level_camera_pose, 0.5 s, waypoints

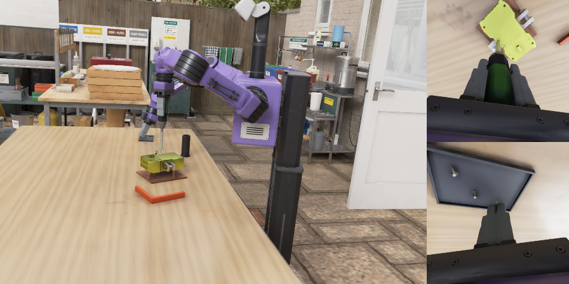R -340 530 2071, -34 91 -22, 53 0 -85, 2. L -179 303 1572, 0 100 0, -32 0 -95, 32. Base. Camera 1320, 2 25 97, 100 -7 0
R415632768466591478553500415002 L455576643500600500468500405032 B500500500

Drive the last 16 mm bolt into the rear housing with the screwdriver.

R417635768466592479553500415004 L455575643500600500468500405026 B500500499
